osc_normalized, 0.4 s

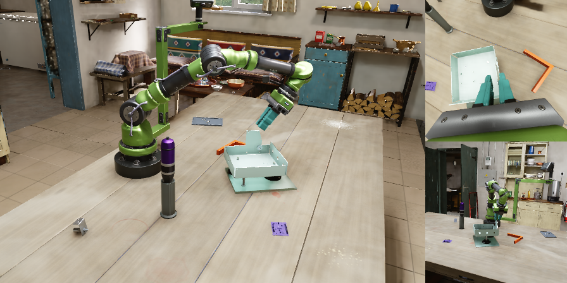R 384 191 934, -46 -33 -83, -56 83 -1, 17. Camera 668 -895 1361, -36 84 -41, 91 41 4

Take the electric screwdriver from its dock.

[0.019, -0.006, 0.044, -0.006, 0.002, 0.016, 0.54]
